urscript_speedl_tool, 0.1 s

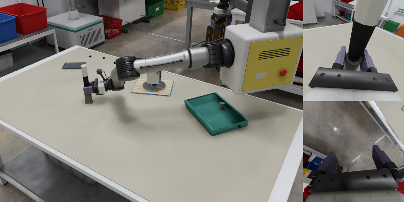R 422 574 1780, 0 100 0, -96 0 -29, 94. L -364 808 1413, -99 10 -12, -12 -1 99, 39. Base. Camera 899, 0 53 85, 100 1 0

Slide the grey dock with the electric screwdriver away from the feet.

speedl(in_tool([0.000, 0.000, 0.000, 0.00, 0.00, 0.00]), a=5) # right
rq_move(0) # right
speedl(in_tool([0.003, -0.166, 0.001, 0.11, -0.06, 0.02]), a=5) # left
rq_move(177) # left
set_base([0.000, 0.000, 0.00])
